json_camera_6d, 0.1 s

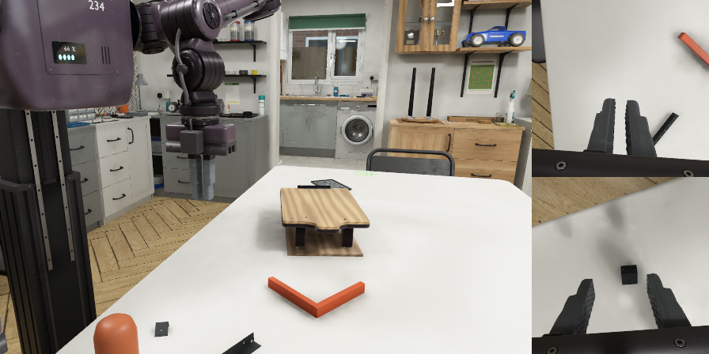R -293 247 347, -1 97 25, 47 -22 86, 50. L -111 27 673, -1 97 25, 96 8 -28, 10. Base. Camera 395, 1 -97 -25
{"right": {"position": [-0.293, 0.247, 0.347], "rotation": [-0.884, -0.121, 0.451, 0.467, -0.217, 0.857], "gripper": 0.050}, "left": {"position": [-0.111, 0.027, 0.673], "rotation": [0.290, -0.235, 0.928, 0.957, 0.080, -0.279], "gripper": 0.010}, "base": [0.000, 0.000, 0.000]}

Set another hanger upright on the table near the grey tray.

{"right": {"position": [-0.286, 0.269, 0.359], "rotation": [-0.881, -0.120, 0.458, 0.473, -0.210, 0.855], "gripper": 0.033}, "left": {"position": [-0.111, 0.027, 0.673], "rotation": [0.290, -0.234, 0.928, 0.957, 0.080, -0.279], "gripper": 0.010}, "base": [0.000, 0.000, 0.000]}
